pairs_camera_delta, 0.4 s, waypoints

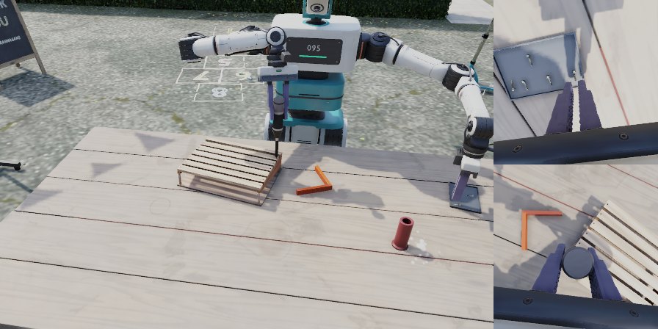R 108 -165 1366, 4 97 24, -99 7 -10, 36. L 701 103 1337, 0 83 56, -41 51 -75, 9. Base. Camera 875, 0 -83 -56

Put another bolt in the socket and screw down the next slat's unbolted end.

R: position x=+1 y=+4 z=+3 rotation rx=+0.4 ry=-0.1 rz=+0.1 grip=-16 | L: position x=+0 y=+0 z=+0 grip=+1 | base forward=+0 left=+0 turn_left=+0.0
